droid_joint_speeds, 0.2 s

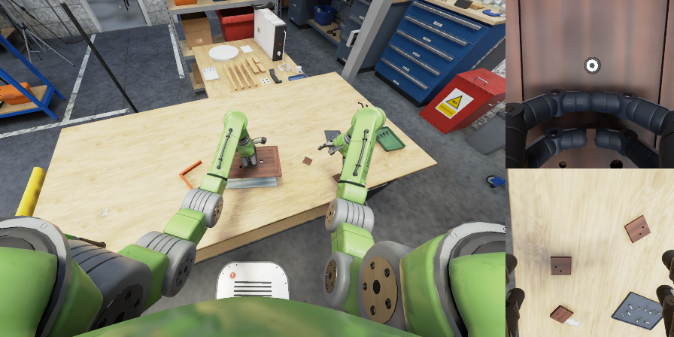R joints 19 7 50 60 56 -139 5, 563 -352 167, 14 0 -99, 86 50 12, 126, tips 18 -74 147, 18 74 147, -18 74 147, -18 -74 147. L joints -15 20 30 59 60 -130 69, 581 7 121, 2 -24 -97, -100 -5 0, 0, tips 18 6 129, 18 -4 129, -18 -8 130, -18 11 130. Torso joints 718. Base. Camera 105 -1 791, 54 1 -84, 1 -100 0

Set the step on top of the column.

[0.00, 0.00, 0.00, 0.00, 0.00, 0.00, 0.00, 0.00, 0.000, 0.000, 0.000, 0.000, 0.000, 0.000, 0.000, 0.000, 0.000, 0.000, 0.000, 0.000, -0.03, 0.01, -0.01, -0.02, -0.05, -0.01, 0.01, 1.00, 0.000, 0.000, 0.000, 0.000, 0.000, 0.000, 0.000, 0.000, 0.000, 0.000, 0.000, 0.000, 0.000, 0.000, 0.000, 0.00]
